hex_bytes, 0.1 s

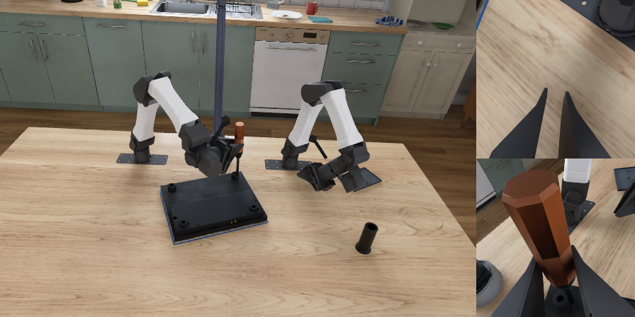R 33 648 989, 69 36 62, 67 0 -74, 31. L 275 789 1012, -55 79 28, 79 37 49, 17. Camera 850, 3 58 81, 100 -5 0

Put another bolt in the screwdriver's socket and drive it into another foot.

800800800800800800B6F7E490F79F7537868E4D20
